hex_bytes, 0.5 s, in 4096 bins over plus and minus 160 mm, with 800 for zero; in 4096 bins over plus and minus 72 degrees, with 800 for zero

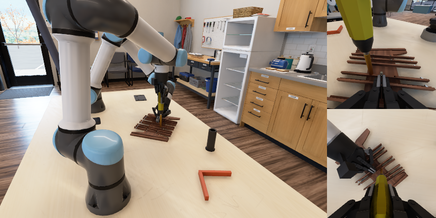R -4 327 978, 1 100 -1, 51 -2 -86, 29. L -16 473 1023, -26 55 -80, -95 -1 31, 2. Camera 521, 1 37 93, 100 -3 0

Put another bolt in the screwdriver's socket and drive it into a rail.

7F87F9806800800800C7B7D47FF834803803811FCC
